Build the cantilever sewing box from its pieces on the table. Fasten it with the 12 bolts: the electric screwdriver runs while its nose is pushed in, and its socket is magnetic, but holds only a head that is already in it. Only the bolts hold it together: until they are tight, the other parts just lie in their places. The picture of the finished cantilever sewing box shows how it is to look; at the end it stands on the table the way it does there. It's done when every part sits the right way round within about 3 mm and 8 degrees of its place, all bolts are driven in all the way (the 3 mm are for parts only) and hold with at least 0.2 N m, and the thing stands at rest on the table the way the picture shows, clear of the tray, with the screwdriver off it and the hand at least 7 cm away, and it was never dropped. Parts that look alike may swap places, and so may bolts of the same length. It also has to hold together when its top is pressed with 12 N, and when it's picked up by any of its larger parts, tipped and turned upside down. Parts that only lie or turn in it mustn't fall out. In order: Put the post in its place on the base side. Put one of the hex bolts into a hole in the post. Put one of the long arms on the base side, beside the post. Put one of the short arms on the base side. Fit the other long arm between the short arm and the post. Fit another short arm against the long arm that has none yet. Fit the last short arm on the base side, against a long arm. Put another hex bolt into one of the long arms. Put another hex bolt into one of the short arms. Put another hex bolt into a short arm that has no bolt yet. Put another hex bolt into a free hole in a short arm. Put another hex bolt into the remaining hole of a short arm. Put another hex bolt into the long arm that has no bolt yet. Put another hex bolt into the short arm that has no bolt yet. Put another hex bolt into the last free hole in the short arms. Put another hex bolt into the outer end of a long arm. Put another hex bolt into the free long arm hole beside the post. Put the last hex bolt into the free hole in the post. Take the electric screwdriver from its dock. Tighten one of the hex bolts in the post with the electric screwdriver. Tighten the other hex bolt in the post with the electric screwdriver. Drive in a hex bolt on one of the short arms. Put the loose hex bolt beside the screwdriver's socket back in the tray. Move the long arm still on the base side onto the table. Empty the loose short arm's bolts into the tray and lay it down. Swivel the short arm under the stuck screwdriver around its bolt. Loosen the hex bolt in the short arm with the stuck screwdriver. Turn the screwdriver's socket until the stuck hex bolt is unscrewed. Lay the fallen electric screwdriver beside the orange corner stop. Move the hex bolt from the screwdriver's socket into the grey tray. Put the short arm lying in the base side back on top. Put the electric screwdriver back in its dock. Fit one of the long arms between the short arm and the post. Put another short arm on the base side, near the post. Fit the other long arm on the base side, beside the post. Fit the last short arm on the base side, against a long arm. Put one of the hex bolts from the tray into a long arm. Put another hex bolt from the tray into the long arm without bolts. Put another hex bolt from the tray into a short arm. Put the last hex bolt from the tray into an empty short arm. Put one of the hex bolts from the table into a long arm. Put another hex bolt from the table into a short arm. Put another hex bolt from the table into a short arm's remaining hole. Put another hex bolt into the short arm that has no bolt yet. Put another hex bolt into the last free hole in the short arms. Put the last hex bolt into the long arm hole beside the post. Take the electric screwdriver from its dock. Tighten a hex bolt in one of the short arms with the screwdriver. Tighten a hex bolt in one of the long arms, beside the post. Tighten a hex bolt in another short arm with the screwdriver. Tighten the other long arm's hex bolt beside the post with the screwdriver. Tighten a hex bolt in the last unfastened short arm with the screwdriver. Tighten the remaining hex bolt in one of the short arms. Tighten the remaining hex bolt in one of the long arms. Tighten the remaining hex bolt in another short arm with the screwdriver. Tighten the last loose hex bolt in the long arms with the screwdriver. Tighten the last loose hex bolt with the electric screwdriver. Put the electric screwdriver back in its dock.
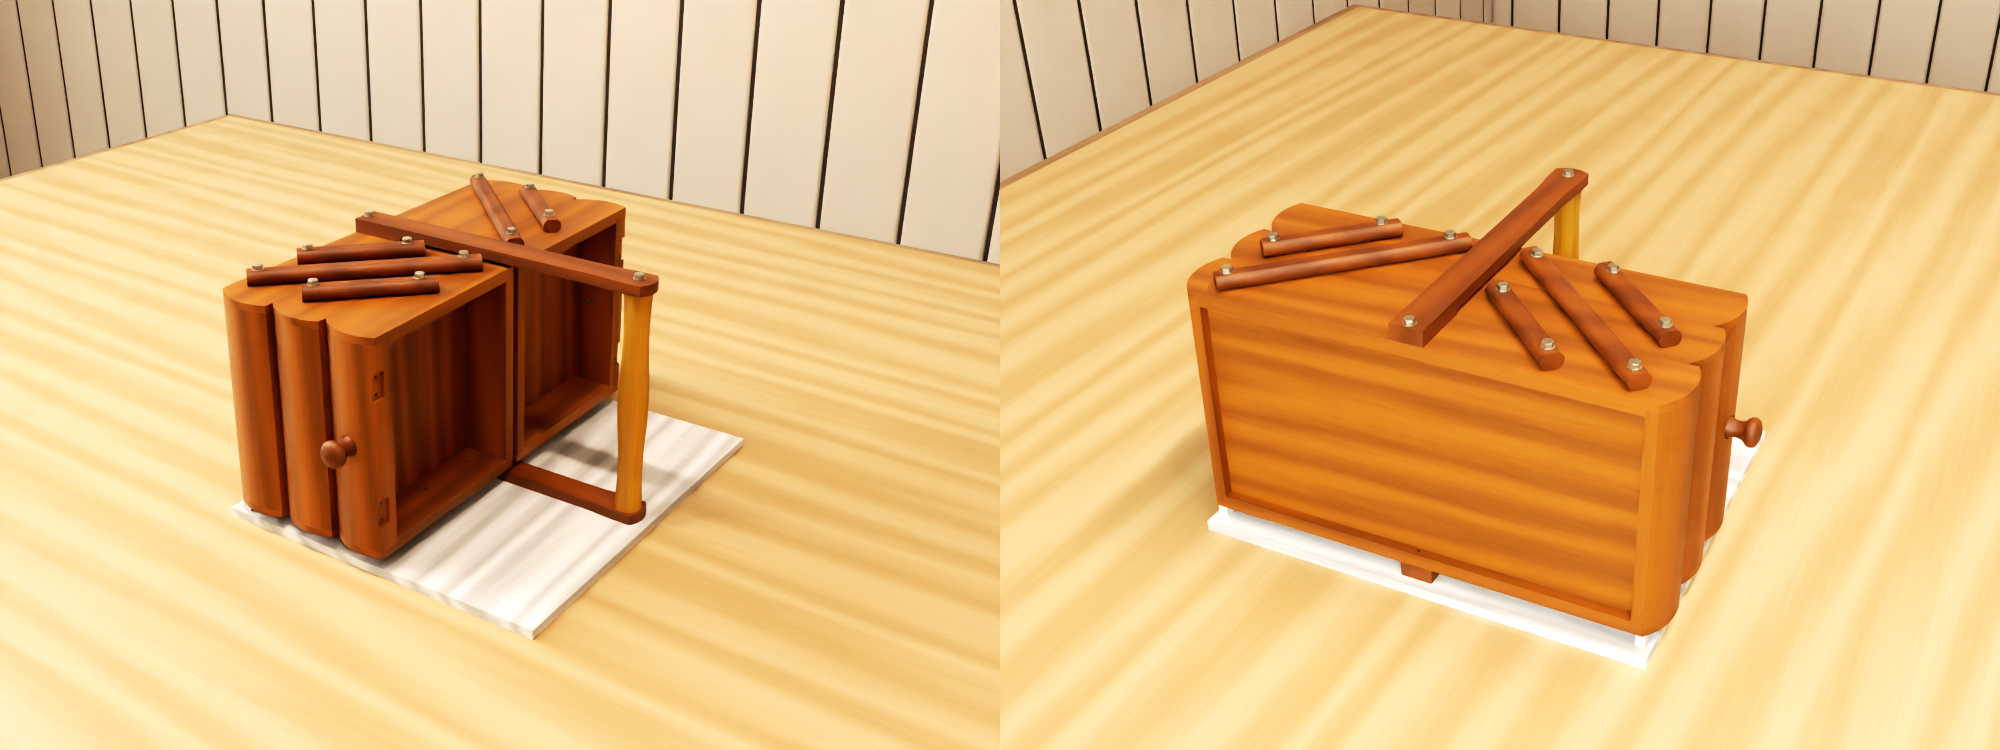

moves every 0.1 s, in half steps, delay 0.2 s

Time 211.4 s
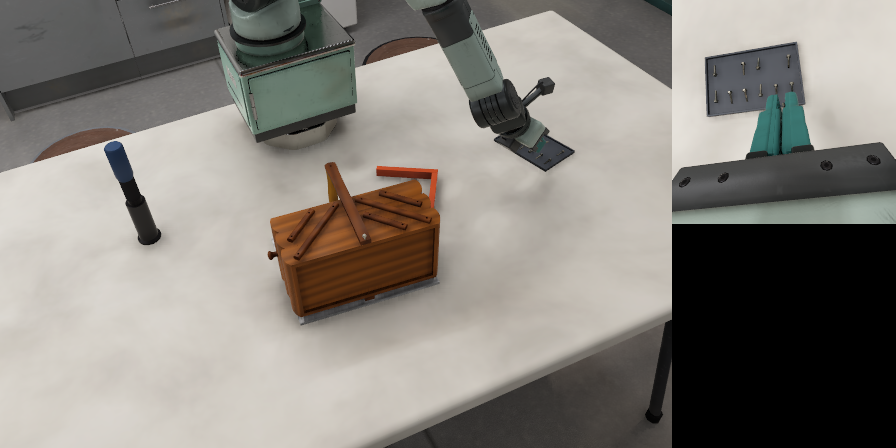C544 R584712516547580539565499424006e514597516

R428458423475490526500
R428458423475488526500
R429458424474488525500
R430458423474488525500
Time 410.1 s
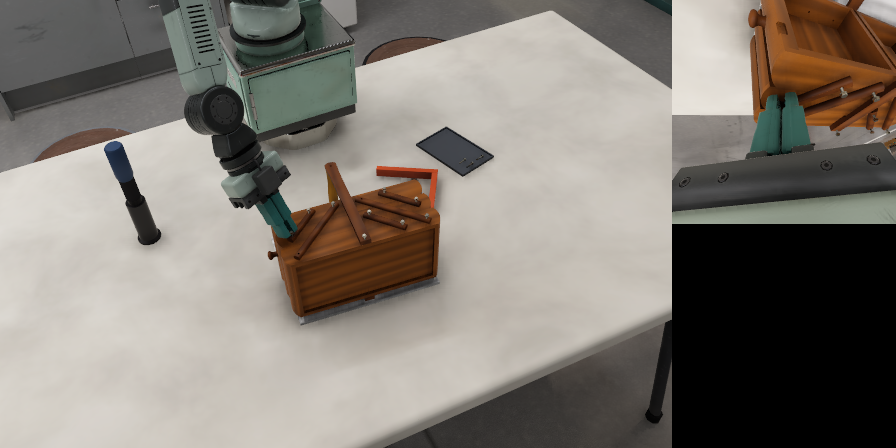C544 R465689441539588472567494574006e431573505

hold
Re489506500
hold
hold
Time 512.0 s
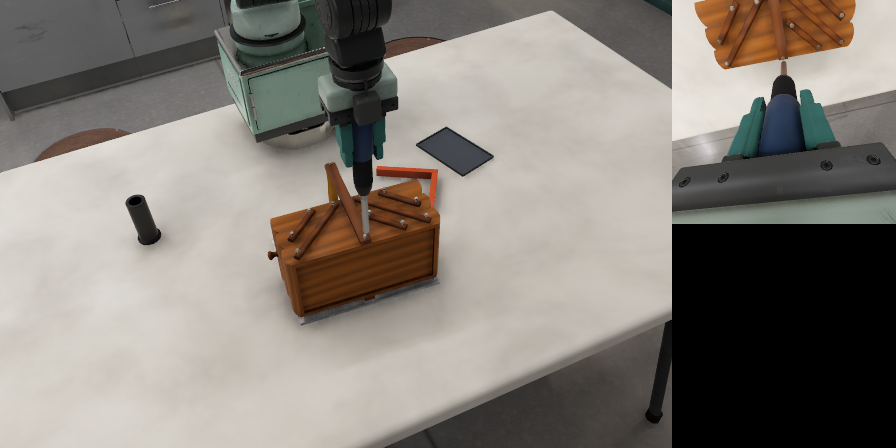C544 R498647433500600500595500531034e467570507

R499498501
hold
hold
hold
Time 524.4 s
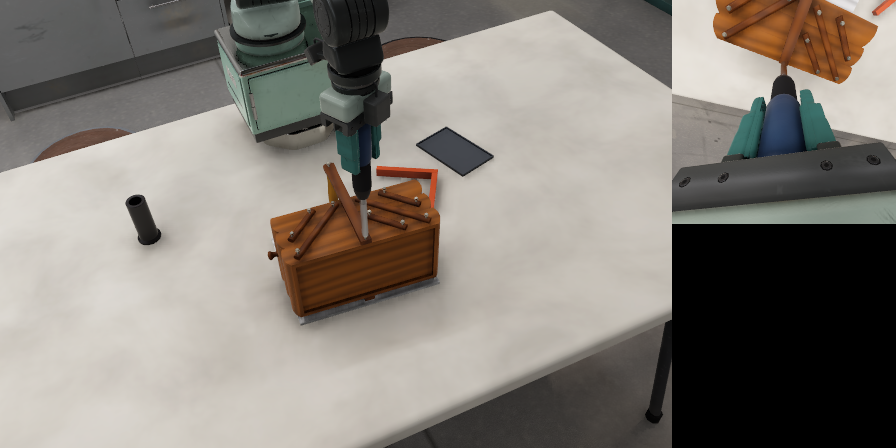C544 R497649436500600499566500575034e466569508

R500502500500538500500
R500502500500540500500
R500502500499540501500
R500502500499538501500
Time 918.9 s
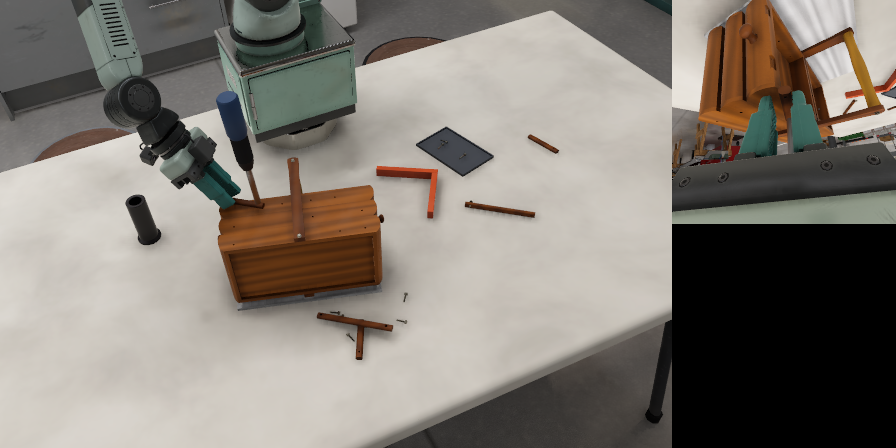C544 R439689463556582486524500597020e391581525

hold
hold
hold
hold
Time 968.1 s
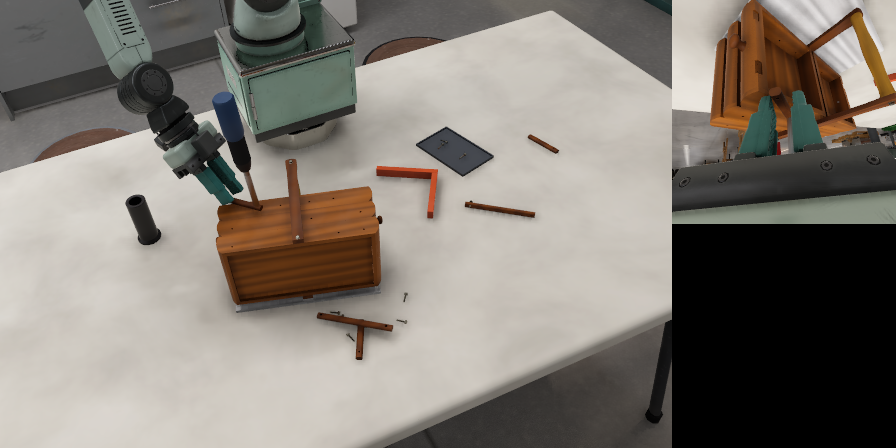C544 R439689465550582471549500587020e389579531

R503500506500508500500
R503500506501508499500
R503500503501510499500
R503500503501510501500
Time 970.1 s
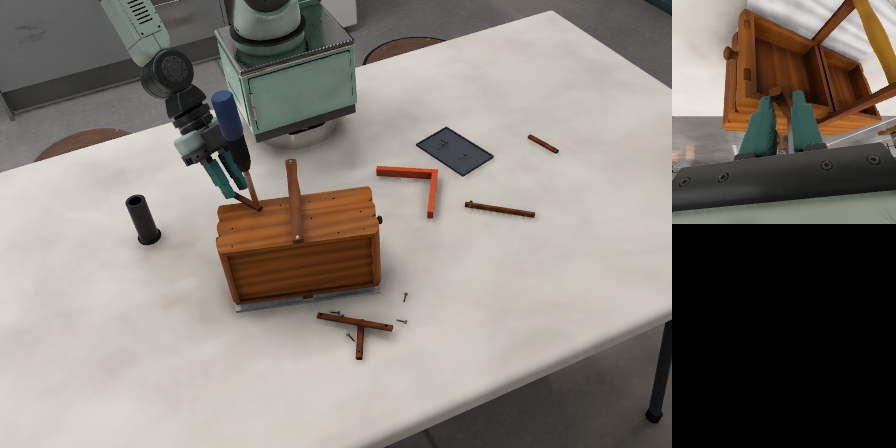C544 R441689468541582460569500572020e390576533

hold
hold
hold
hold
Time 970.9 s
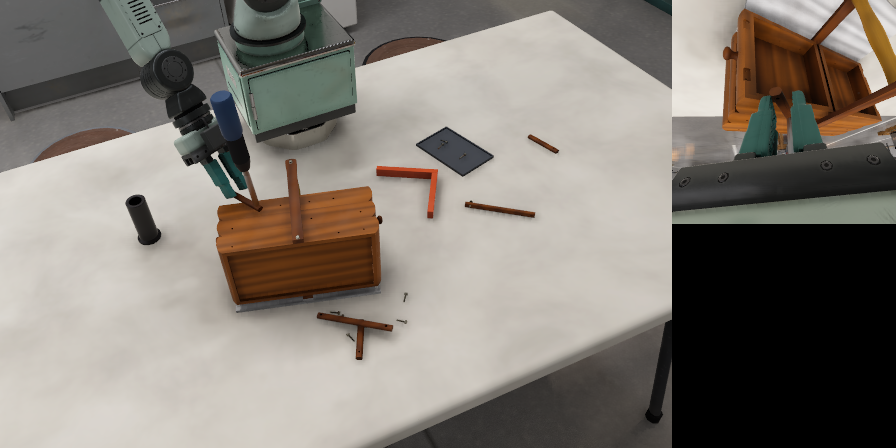C544 R441689468541582460569500572020e390576533

R506502503503508500500
R504502504501508499500
R504500504500510500500
R505500506501510501500
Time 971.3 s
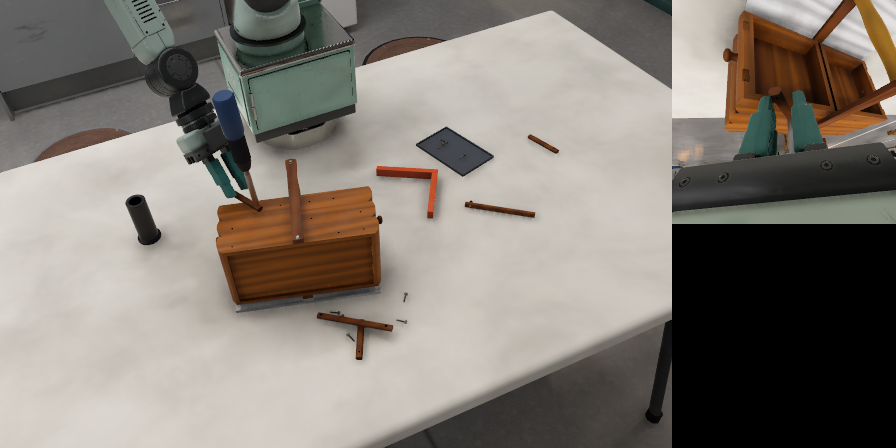C544 R441689468538582458573500568021e391576533

R507500504503508500500
R506500503503508500500
R506502503503508500500
R505502506501508499500
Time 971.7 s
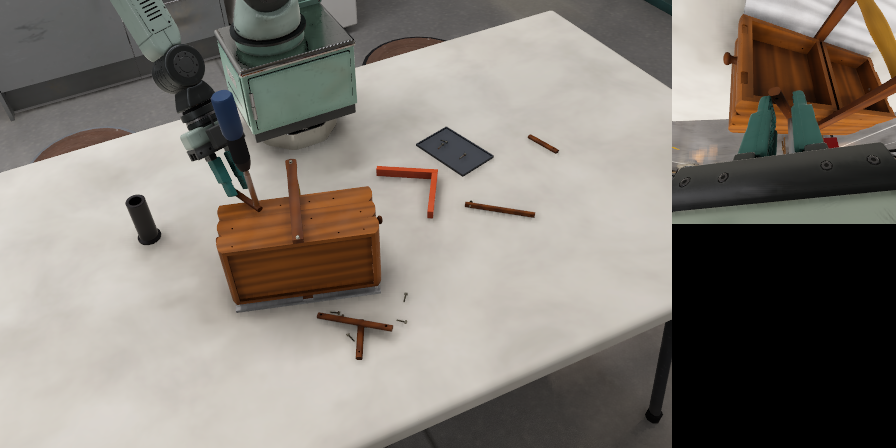C544 R442689468535583456578500562021e393574532

R505500506501510499500
R507500504503510500500
R506502503501508501500
R507502504501508501500
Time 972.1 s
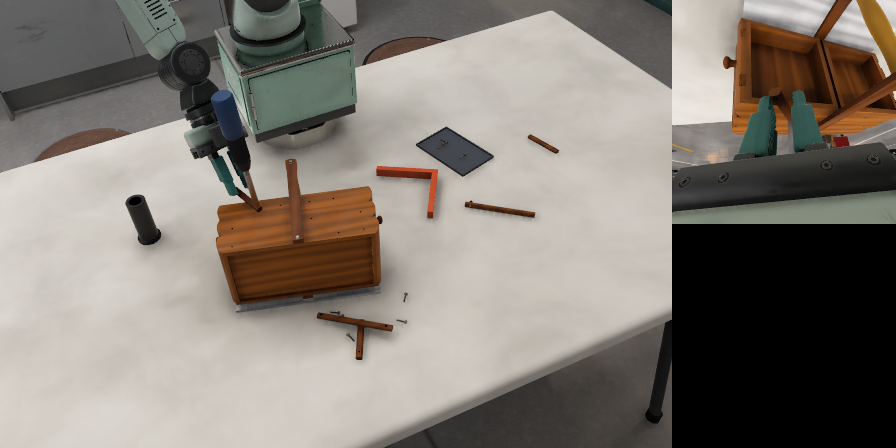C544 R442689469531583454582500557021e394573531

R507500504501508499500
R507500504501508499500
R507500504503510500500
R507500504503508500500
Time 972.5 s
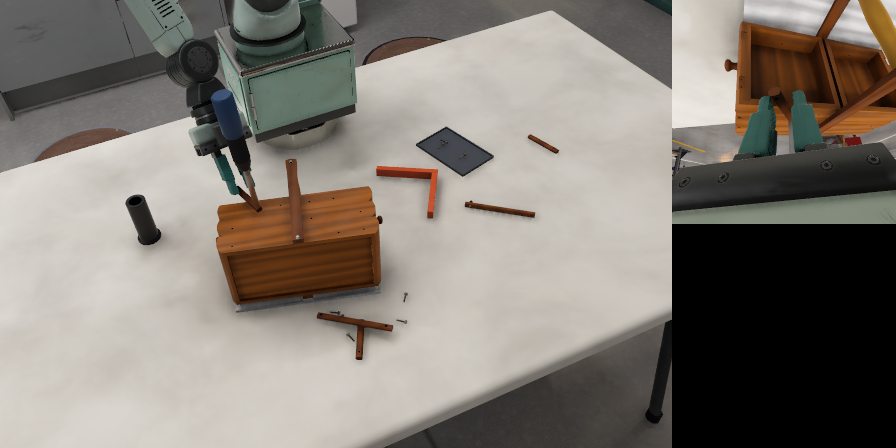C544 R443689469527584453586501551021e396573530

R507502504501508499500
R506502503501508499500
hold
R504500502
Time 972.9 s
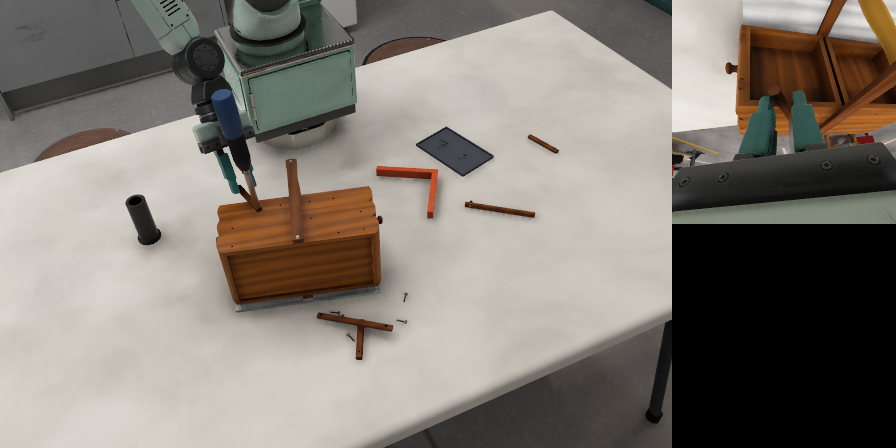C544 R444689470523584452589501545021e397572529

hold
hold
hold
hold
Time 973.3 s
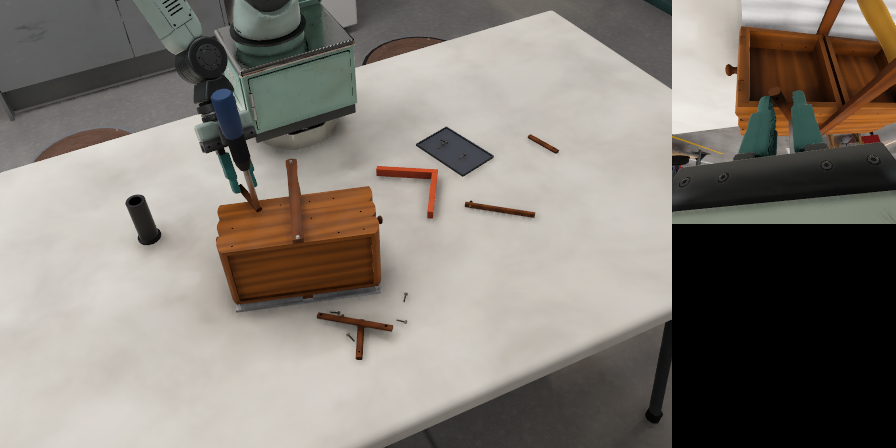C544 R444689470523585452590501544020e398572529

hold
hold
hold
hold
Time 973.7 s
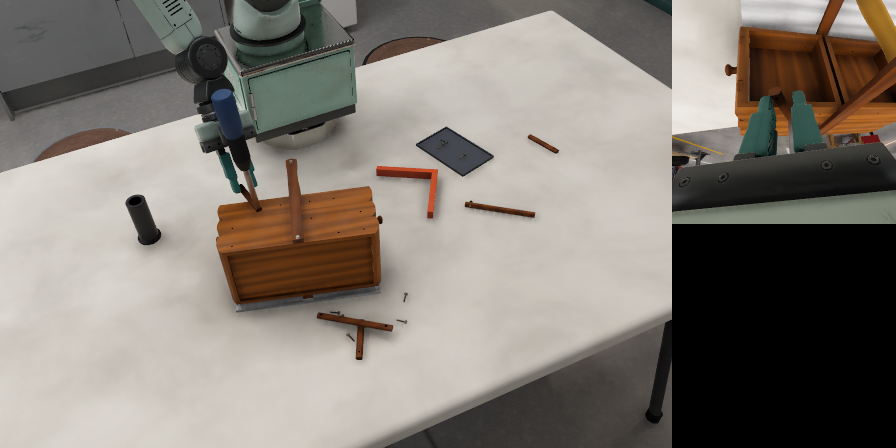C544 R444689470523585452590500544020e398572529

hold
hold
hold
hold
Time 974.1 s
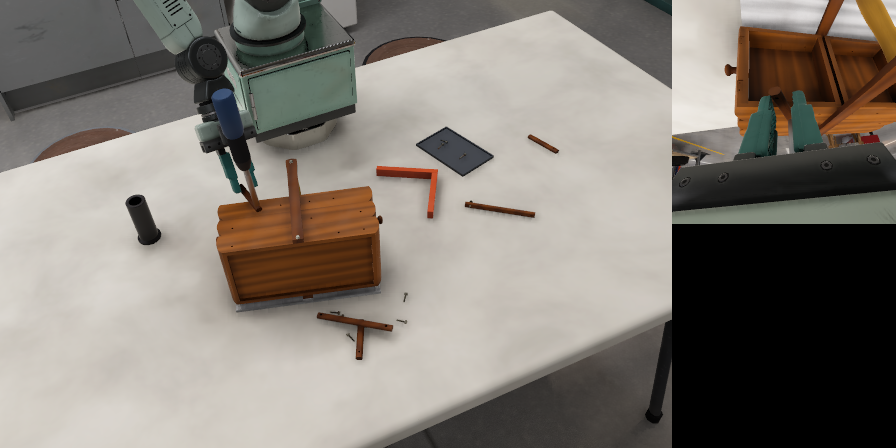C544 R444689470523585452590500544020e398572529

hold
hold
hold
hold
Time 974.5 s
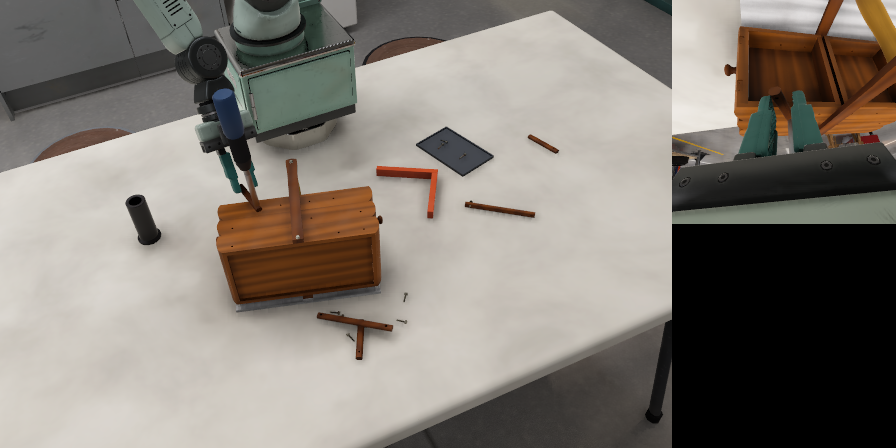C544 R444689470523585452590500544020e398572529

hold
hold
hold
hold
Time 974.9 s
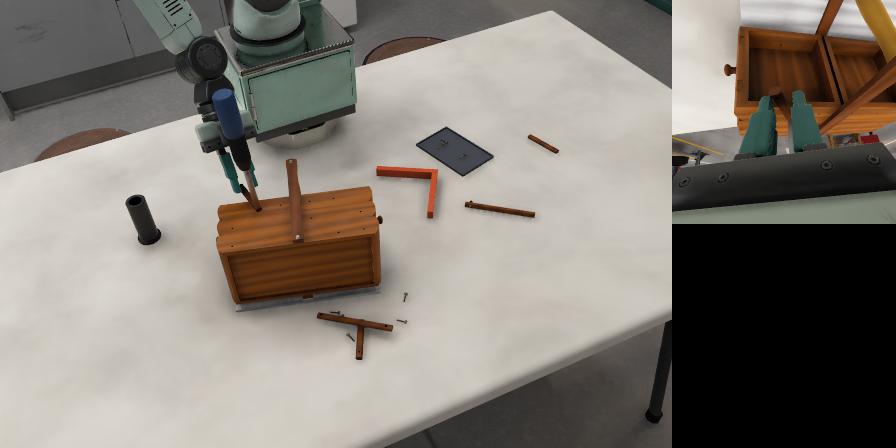C544 R444689470523585452590500544020e398572529

hold
hold
hold
hold
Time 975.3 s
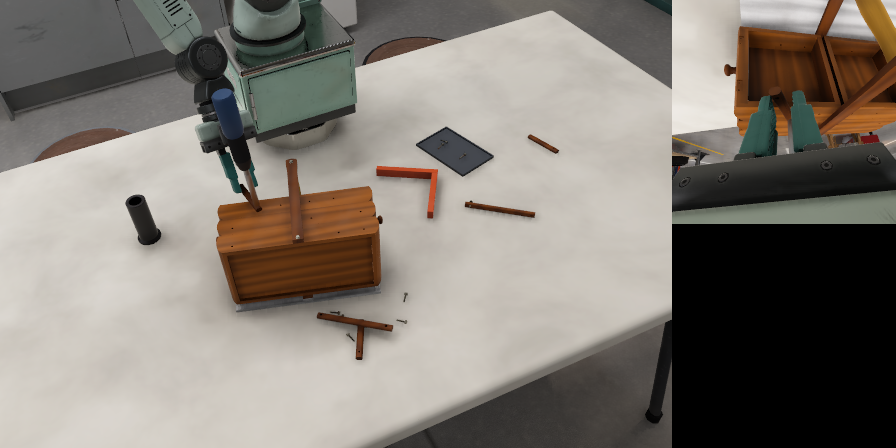C544 R444689470523585452590500544020e398572529

hold
hold
hold
hold
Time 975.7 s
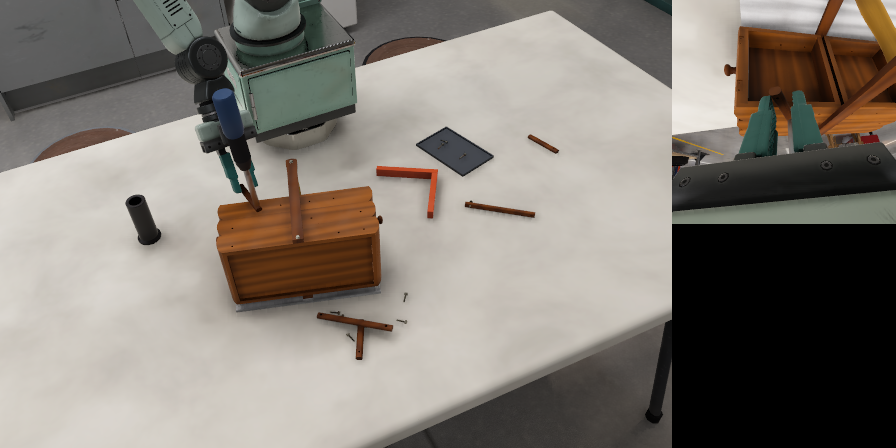C544 R444689470523585452590500544020e398572529

hold
hold
hold
hold
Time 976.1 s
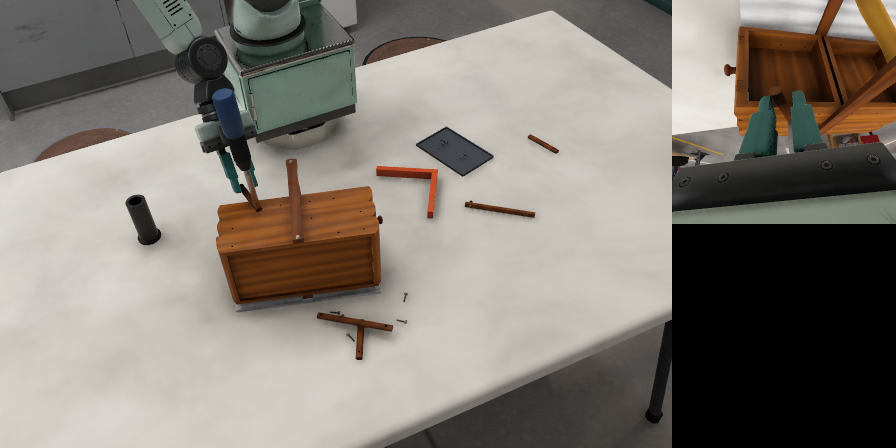C544 R444689470523585452590500544020e398572529

hold
hold
hold
hold
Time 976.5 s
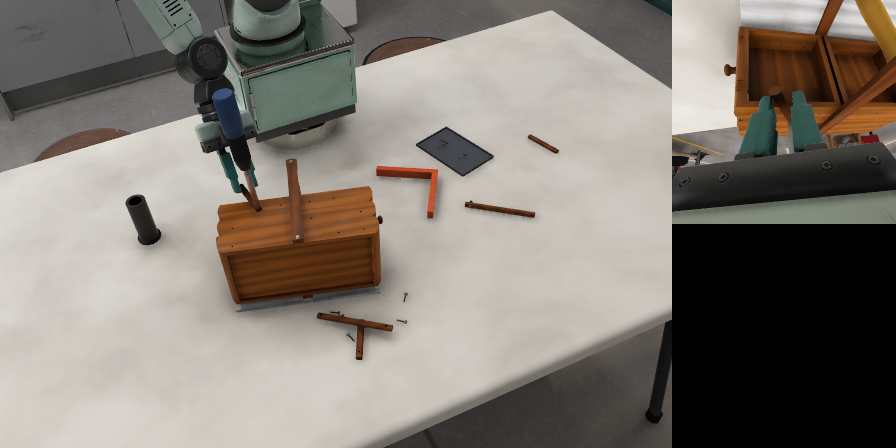C544 R444689470523585452590500544020e398572529

R501500501500502500500
R504500504503506500500
R507500504504508502500
R507500504504508502500
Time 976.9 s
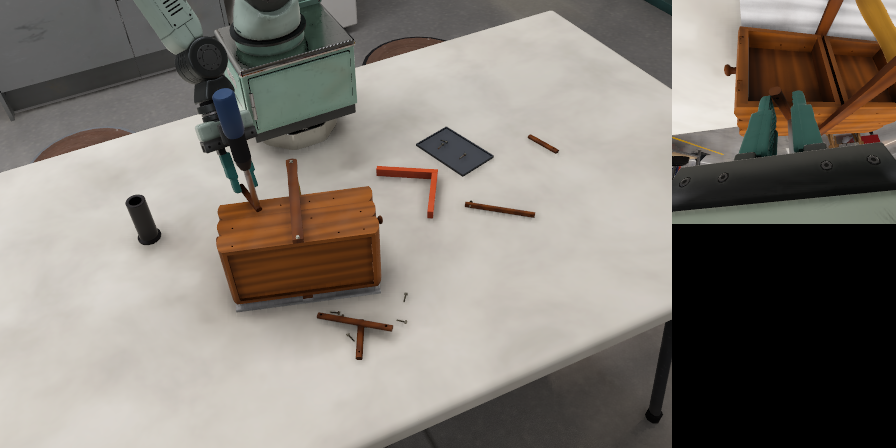C544 R444689470523585452590500543020e399571529

R507500504503508500500
R507502504504510499500
R507502504504510499500
R507502504503508500500
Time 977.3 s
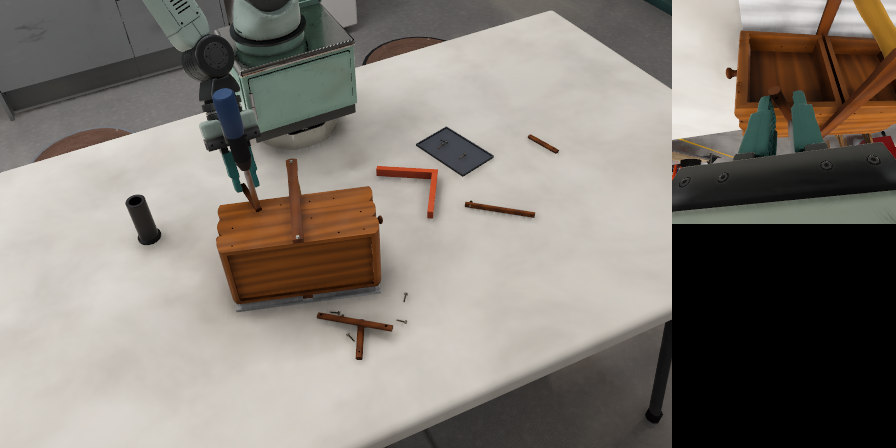C544 R445689470518586452593501536021e402569527

R507502504504508502500
R508500503506510500500
R507500502504510499500
R507500502504508499500
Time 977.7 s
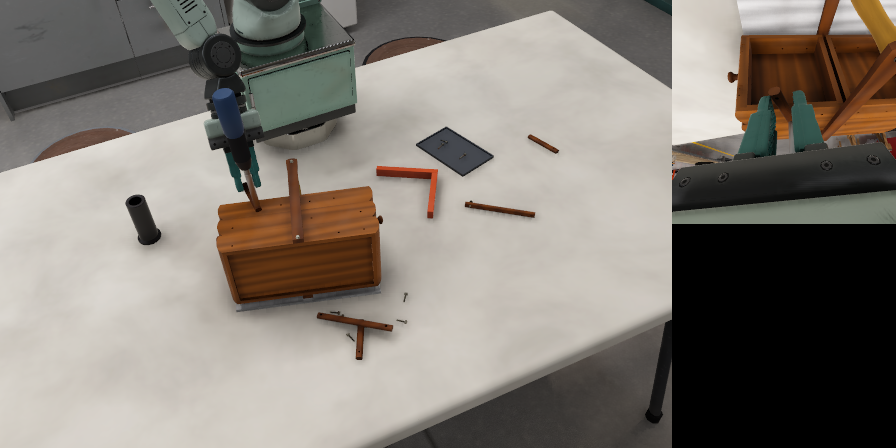C544 R446689471514587453595501530021e407568525

R507502502503508500500
R508502503503508500500
R500500500500498500500
hold
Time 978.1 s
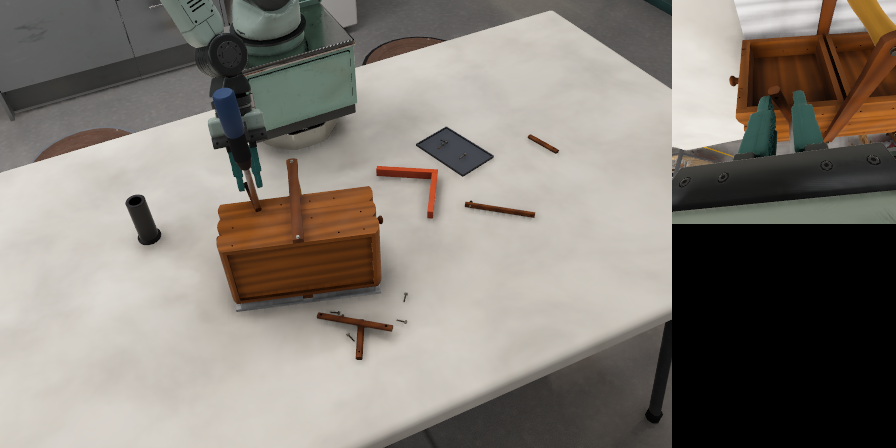C544 R446689471510588454597501523021e410567523

hold
hold
hold
hold
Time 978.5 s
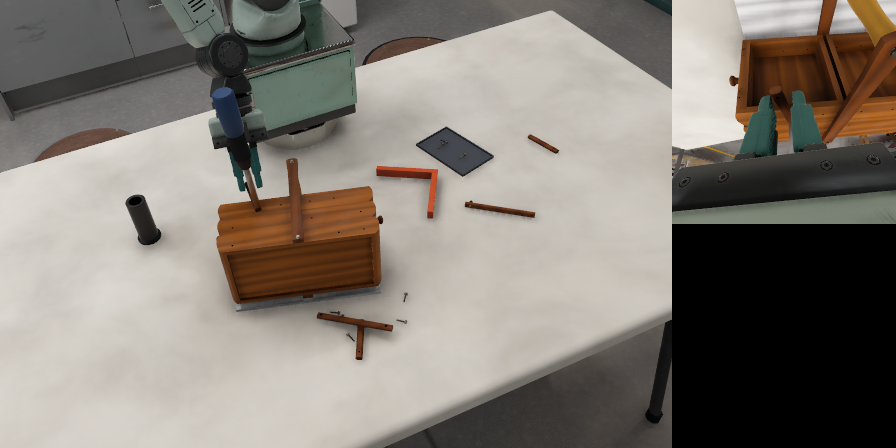C544 R446689471511588454597501525020e409567524

hold
hold
hold
hold
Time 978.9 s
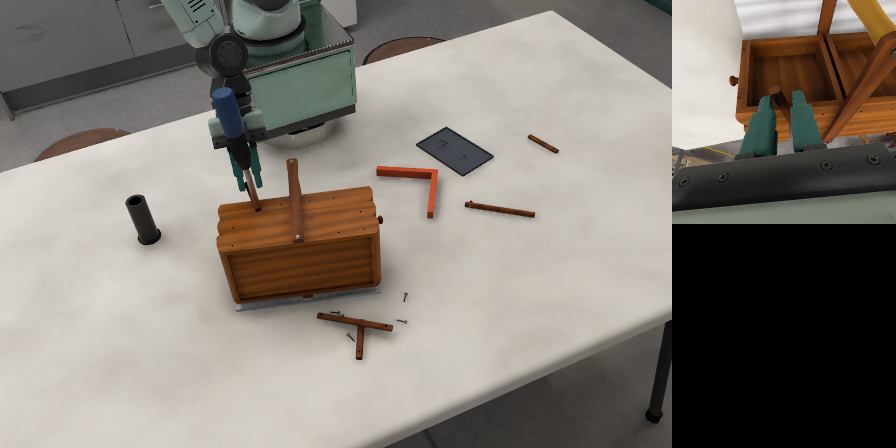C544 R446689471511588454597501525020e409567524

hold
hold
hold
hold
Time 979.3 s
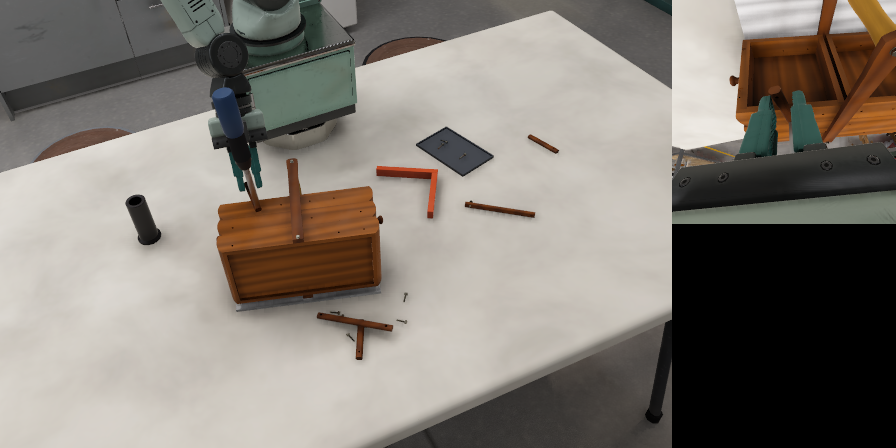C544 R446689471511588454597501525020e409567524

hold
hold
hold
hold
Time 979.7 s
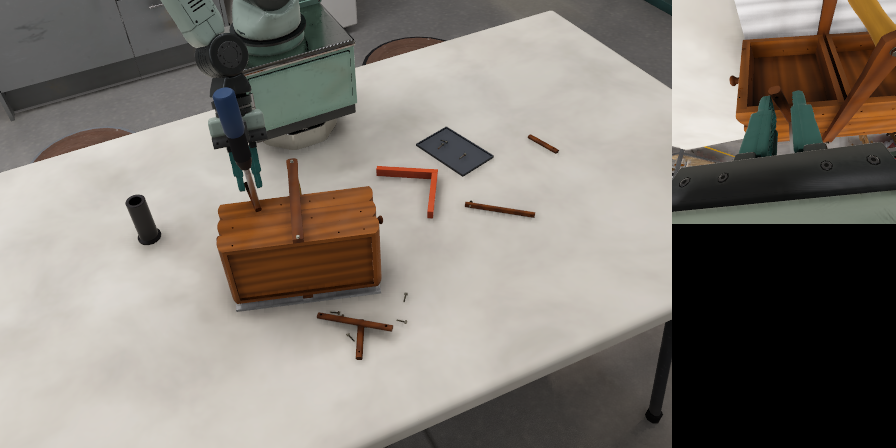C544 R446689471511588454597501525020e409567524

hold
hold
hold
hold
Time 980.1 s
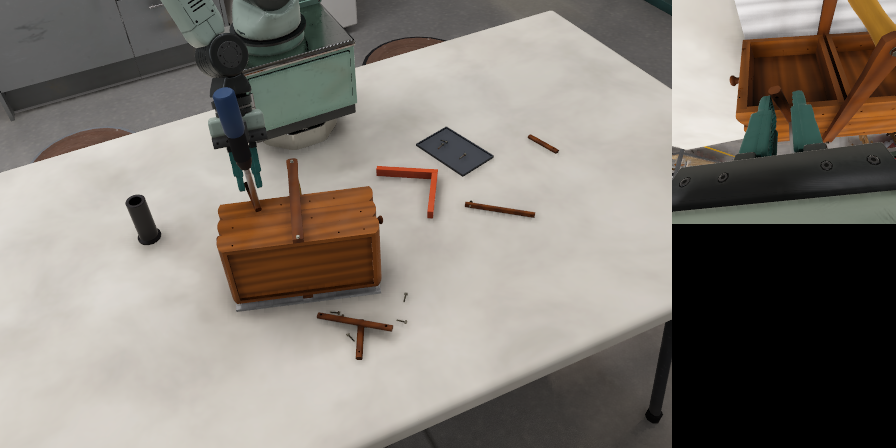C544 R446689471511588454597501525020e409567524

hold
hold
hold
hold
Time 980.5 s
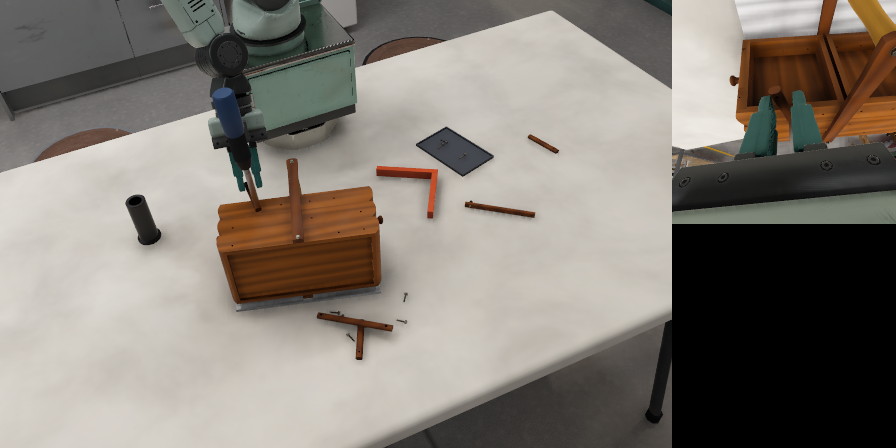C544 R446689471511588454597501525020e409567524

hold
hold
hold
hold
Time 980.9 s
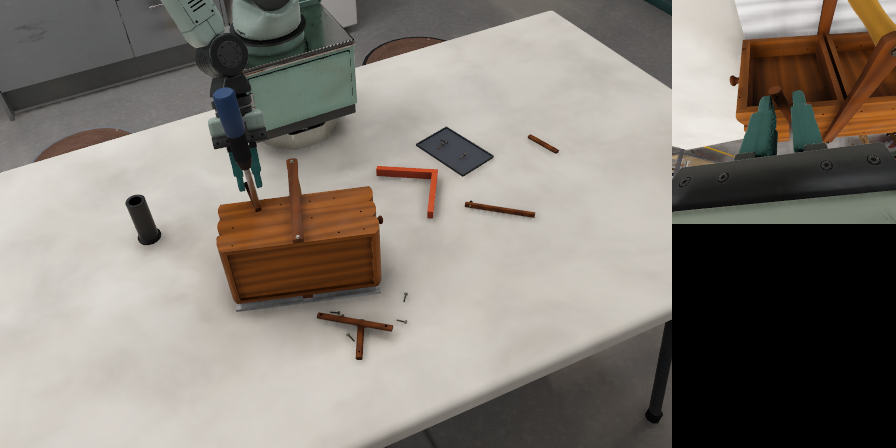C544 R446689471511588454597501525020e409567524

hold
hold
hold
hold
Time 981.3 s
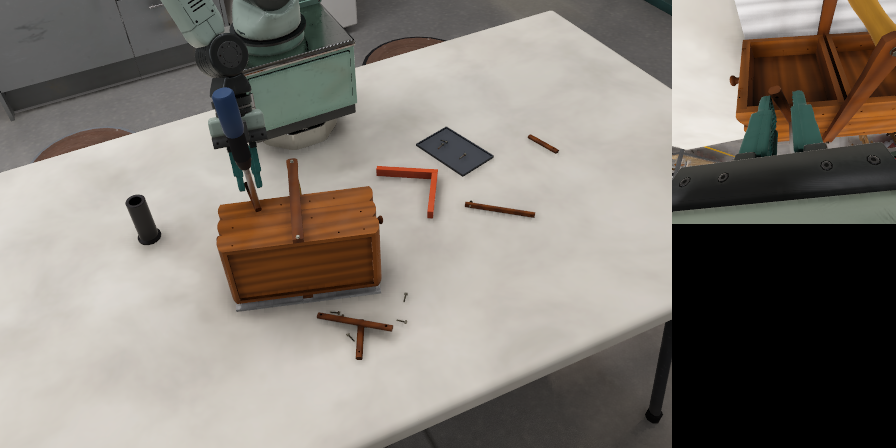C544 R446689471511588454597501525020e409567524

hold
hold
hold
hold
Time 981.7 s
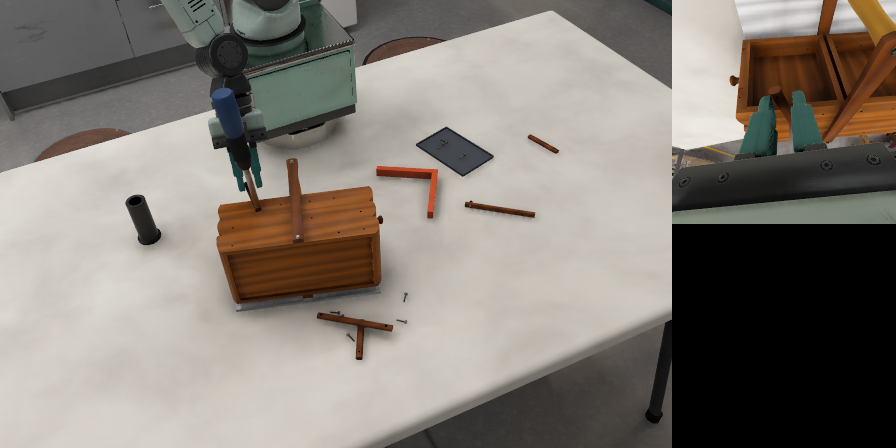C544 R446689471511588454597501525020e409567524

hold
R501500501
R503500503501500499500
R503500503501502499500
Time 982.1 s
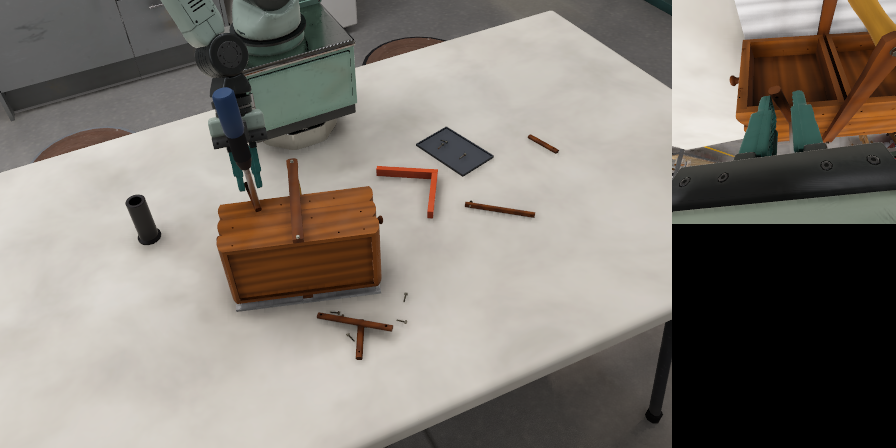C544 R446689471511588454597501525020e409567524

R503500503503504500500
R504500502503504500500
R504500502503504500500
R504500502501504499500
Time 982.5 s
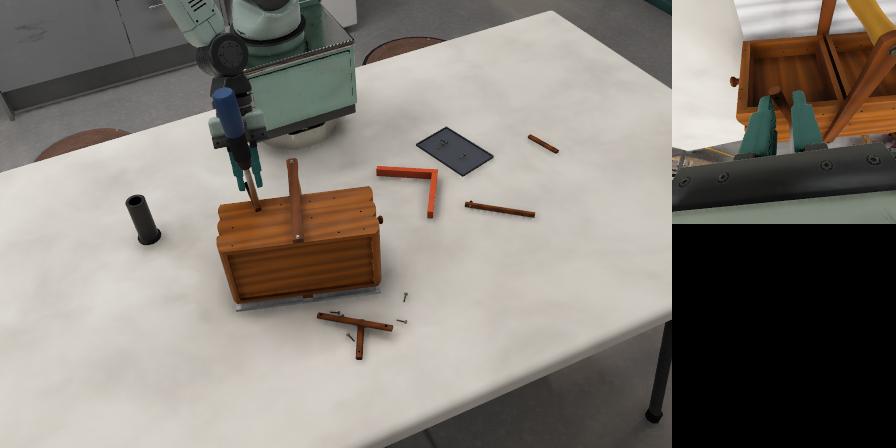C544 R446689471510589455597501523021e411566524

R504500502501506499500
R504502502500506500500
R504502502500504500500
R504502502501504499500
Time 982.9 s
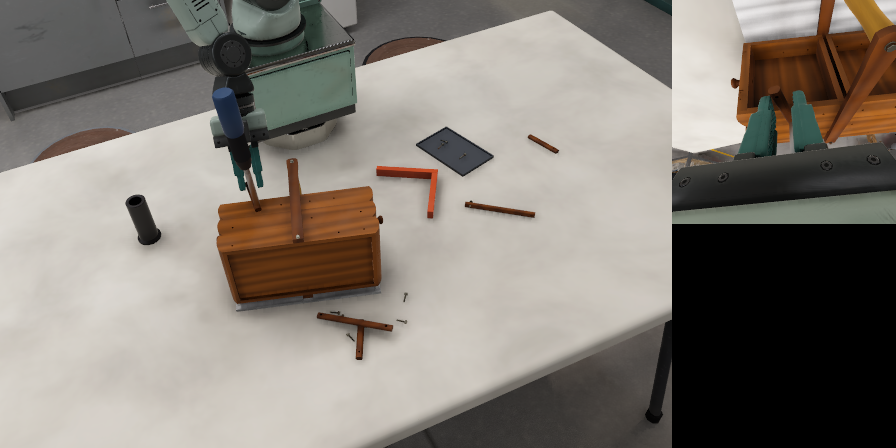C544 R447689471508589455598501519021e412566523

R506500503503506500500
R507500502503506500500
R507502502503504497500
R506502500501504499500
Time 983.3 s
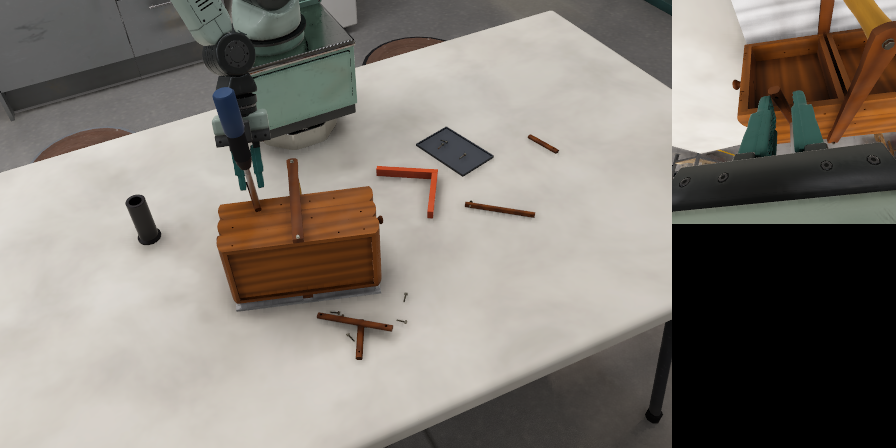C544 R447689471506589456599502516021e414565522

hold
R504500502501502499500
hold
hold
